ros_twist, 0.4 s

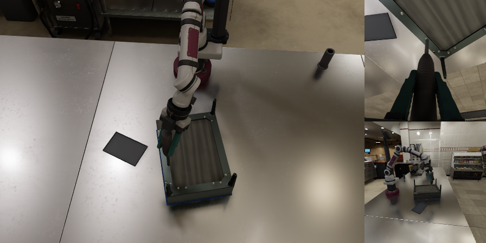R 522 -55 230, 35 -24 -91, 56 83 0, 32. Camera 981 36 1108, -54 -5 -84, -8 100 0

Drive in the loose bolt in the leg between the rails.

twist: {linear: {x: 0.111, y: 0.050, z: 0.062}, angular: {x: -0.01, y: 0.00, z: 0.19}}
gripper: {position: 0.000}
